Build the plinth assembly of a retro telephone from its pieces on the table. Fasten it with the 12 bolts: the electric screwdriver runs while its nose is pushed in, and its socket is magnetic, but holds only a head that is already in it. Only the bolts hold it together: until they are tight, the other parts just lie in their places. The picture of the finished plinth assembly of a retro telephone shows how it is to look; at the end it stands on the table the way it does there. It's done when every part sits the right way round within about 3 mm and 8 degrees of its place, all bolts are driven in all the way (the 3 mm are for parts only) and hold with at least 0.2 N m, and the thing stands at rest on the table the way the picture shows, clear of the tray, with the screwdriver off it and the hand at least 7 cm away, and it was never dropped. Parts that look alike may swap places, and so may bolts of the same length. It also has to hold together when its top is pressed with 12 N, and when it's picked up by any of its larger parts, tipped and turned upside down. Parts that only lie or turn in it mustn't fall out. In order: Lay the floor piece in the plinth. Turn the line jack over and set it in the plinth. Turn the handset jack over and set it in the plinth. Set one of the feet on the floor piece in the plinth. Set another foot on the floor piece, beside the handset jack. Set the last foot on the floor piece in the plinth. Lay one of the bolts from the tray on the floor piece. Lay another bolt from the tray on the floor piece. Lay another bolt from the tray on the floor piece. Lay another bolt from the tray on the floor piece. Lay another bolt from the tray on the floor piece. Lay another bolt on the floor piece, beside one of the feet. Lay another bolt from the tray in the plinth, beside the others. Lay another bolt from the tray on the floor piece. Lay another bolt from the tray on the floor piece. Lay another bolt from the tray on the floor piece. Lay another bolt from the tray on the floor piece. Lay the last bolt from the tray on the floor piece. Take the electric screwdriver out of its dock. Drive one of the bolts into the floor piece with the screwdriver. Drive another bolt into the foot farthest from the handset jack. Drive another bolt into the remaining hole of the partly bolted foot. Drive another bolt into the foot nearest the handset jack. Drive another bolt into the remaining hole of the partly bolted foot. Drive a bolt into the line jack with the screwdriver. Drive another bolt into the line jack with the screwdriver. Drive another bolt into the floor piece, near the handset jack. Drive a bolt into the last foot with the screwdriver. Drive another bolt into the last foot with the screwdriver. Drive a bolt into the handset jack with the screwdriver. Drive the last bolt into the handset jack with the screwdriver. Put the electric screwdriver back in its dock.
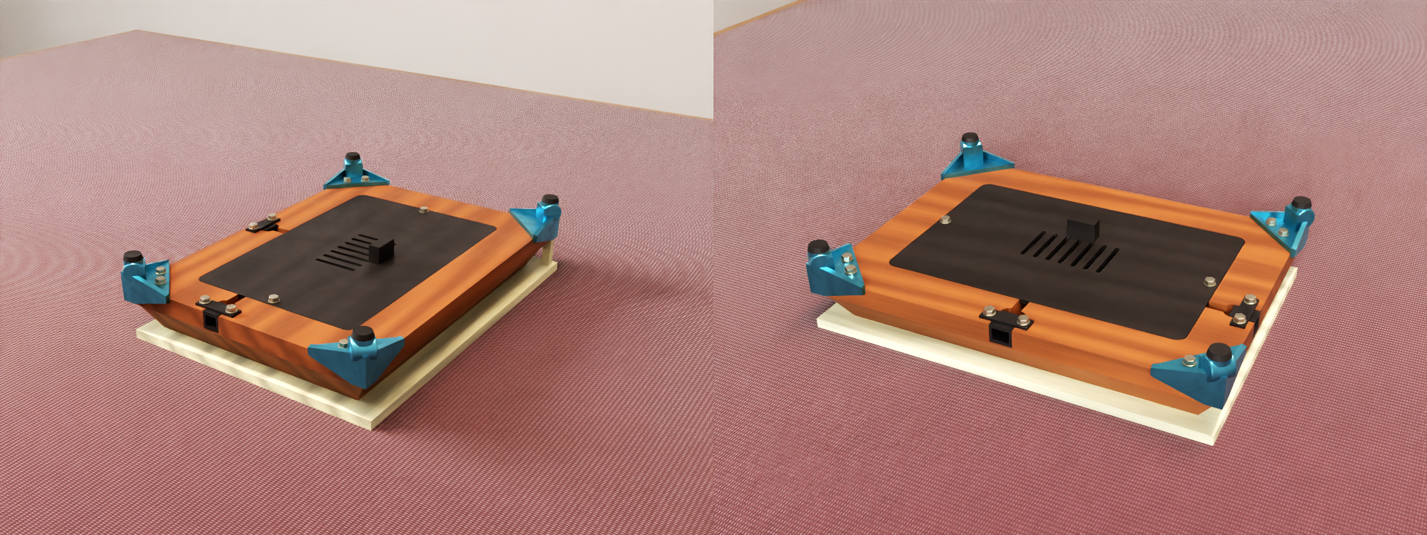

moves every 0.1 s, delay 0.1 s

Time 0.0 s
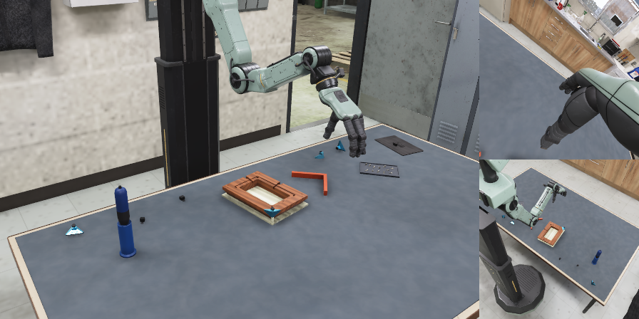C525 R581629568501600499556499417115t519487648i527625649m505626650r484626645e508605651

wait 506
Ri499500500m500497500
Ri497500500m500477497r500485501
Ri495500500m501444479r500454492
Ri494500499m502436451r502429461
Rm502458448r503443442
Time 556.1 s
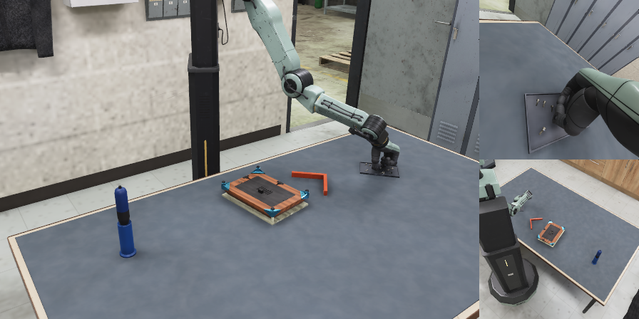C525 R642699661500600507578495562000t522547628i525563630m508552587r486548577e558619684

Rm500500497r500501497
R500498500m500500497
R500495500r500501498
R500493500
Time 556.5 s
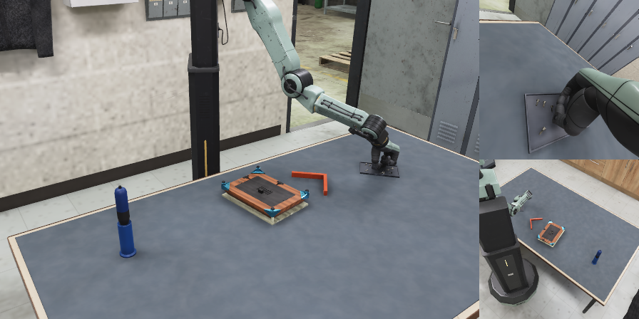C525 R642698661500600507578495562000t522547628i525563630m508552583r486549574e558619684

R500493501
hold
R500499500
hold
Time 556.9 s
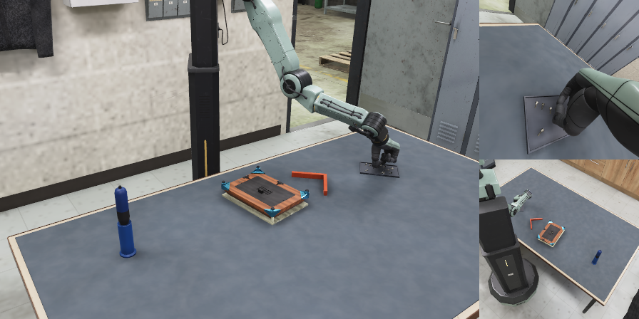C525 R641696661500600507578495562000t522547628i525563630m508552582r486550573e557620685

hold
hold
R500499500
R496492498500502500500
R491483497500506500500i500499500
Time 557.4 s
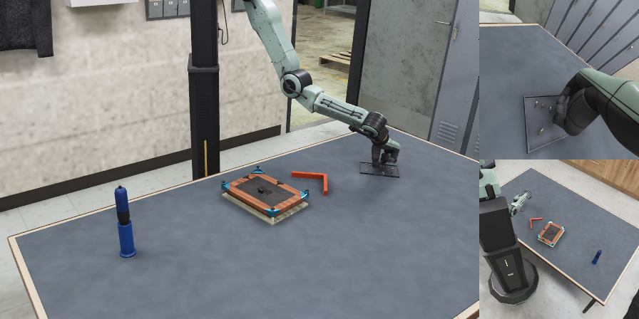C525 R641696661500600507578495562000t522547628i525563630m508552582r486550573e557620685

R483480495500510500500m500500501r500500501
R475480493500514500500
R471484491500516500500
R470488491500517500500m500500501r500499501
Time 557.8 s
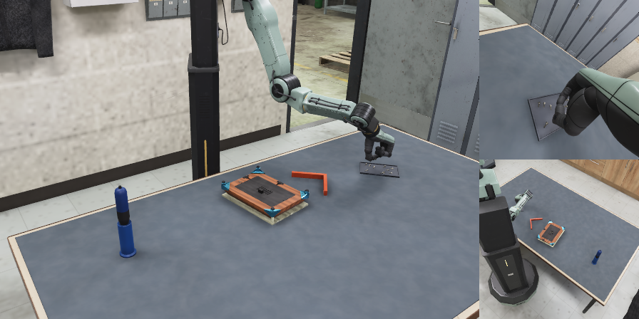C525 R633687658502600507588495548000t522547628i525563631m508552583r486550574e547626690

R470491491501517500500
R470492491501517501500
R471492491500517501500
R471493491500517501500m500500501
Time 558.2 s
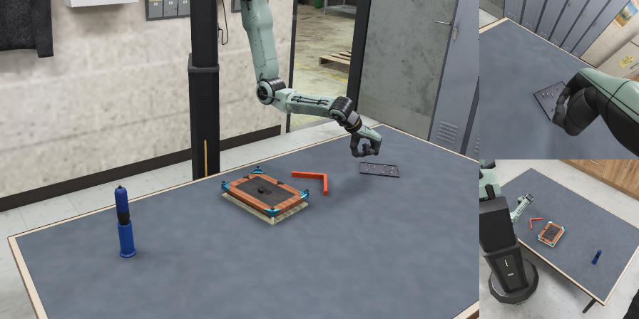C525 R620682654504600507597495523000t522547628i525563631m509552583r486549574e534632699

R471494490500517501500r500500501
R471495490500517500500
R471495491499516500500
R471494492500516501500
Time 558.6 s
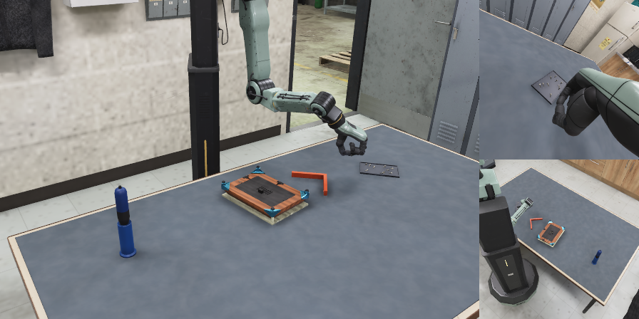C525 R608680650506600506600494497000t522547628i525563631m509552584r486549575e524634707

R471494492500517501500
R470495491500517501500
R469496491500517501500
R469496491499517501500
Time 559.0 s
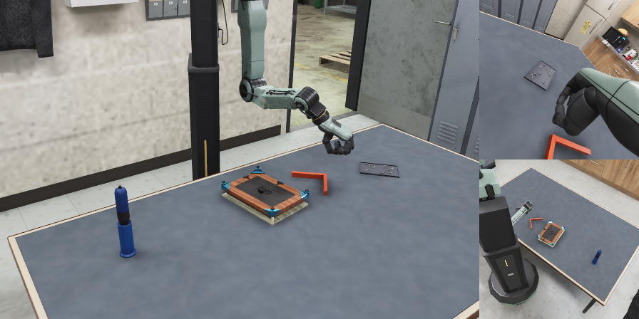C525 R595677646507600505596495472000t522547628i525563631m509552584r486549575e517635716

R470496491499516501500
R472497491500516500500
R472497491500517500500
R471496490500517501500
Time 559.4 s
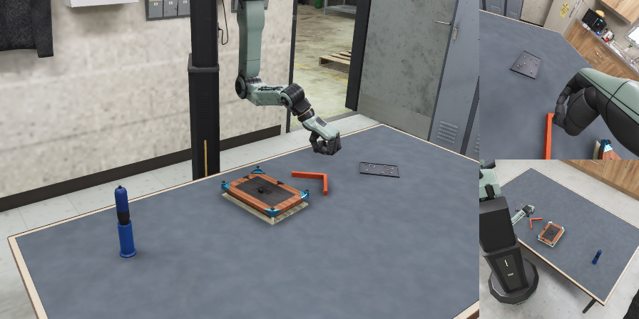C525 R582675641508600503585494448000t522547628i525563631m509552584r486549575e512635725

R472497490500517501500
R472498490499516501500
R472498490499516501500
R472499491500517501500
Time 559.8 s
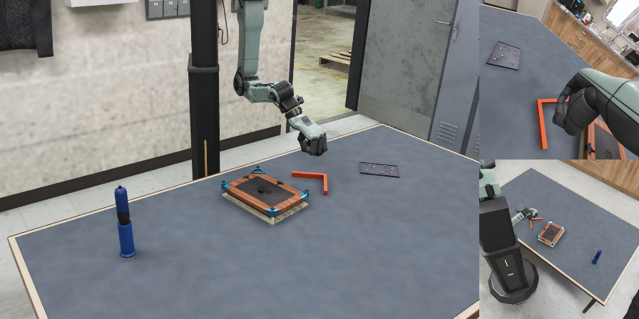C525 R570674637508600500570494429000t522547628i525563631m509552584r486549575e510634732

R472499491500517501500
R472499491500517501500
R472498490499517501500
R472499491500517501500
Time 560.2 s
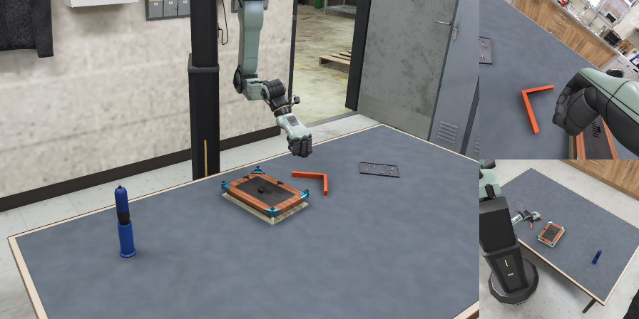C525 R557673632508600499549495413000t522547628i525563631m509552584r486549575e510634737

R471500492500516501500
R471500491500516501500
R472501491500517501500
R471501491500517501500t501500500
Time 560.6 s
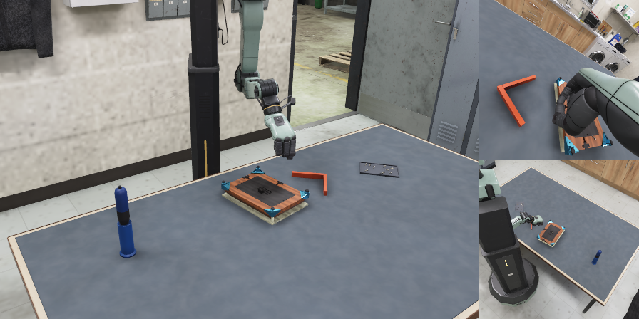C525 R544673628508600497525495403000t522547628i525563631m509552584r486549575e511633740

R471502491500517501500
R471503491500517501500
R472504491500517501500t500501500
R473504491500517501500
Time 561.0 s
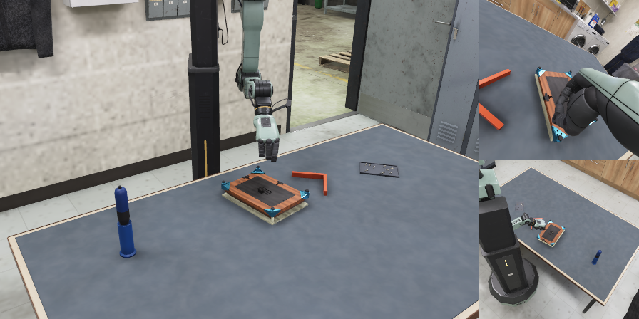C525 R532673624507600495499495400000t523547628i525563630m509552584r486549575e512633741

R472505491500517501500
R472507491500517501500
R472509491500516501500
R473511490500516502500
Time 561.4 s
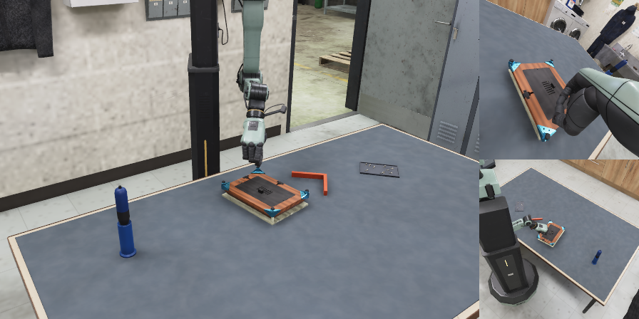C525 R519676620506600494474496404000t522547628i525563630m509552584r486549575e514633739

R479515492500513502500
R487517495499508501500
R494512497
R499504499500501501500
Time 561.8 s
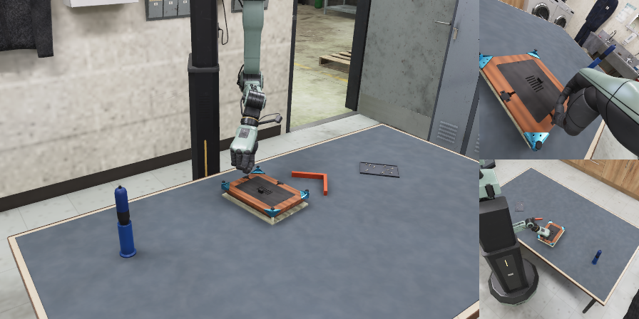C525 R511682617504600493459495409000t522547628i525563630m509552584r486549575e515634737

hold
hold
hold
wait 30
R500503500
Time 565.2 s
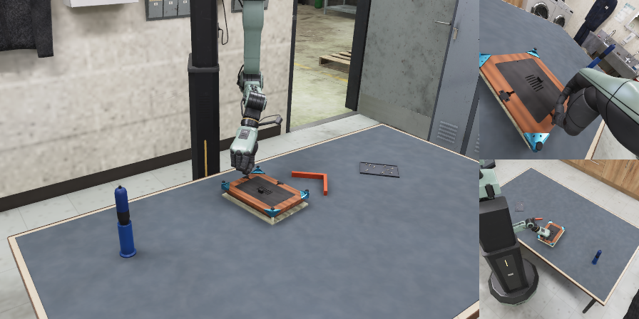C525 R511683617503600493458495409000t522547628i525563630m509552584r486549575e515634736

R500511500
R500517500
R500514500
R500509500
